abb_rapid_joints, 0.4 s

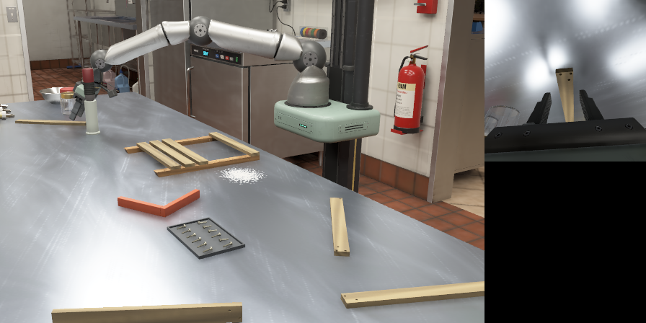R joints 33 71 8 41 -17 39 16, 749 -431 36, 39 -31 -86, 62 79 0, 48. Torso joints 450. Base. Camera 1177 1520 455, -47 -83 -30, -87 50 0
MoveAbsJ [32.9,70.9,7.9,41.5,-16.8,38.8,16.1], vmax, fine, tool0;
g_MoveTo 48.1;
Set_torso [449.9];
Set_base [0.0,0.0,0.0];

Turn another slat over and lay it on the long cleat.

MoveAbsJ [32.5,72.3,7.1,41.7,-16.9,37.2,17.2], vmax, fine, tool0;
Set_base [0.0,0.3,0.0];
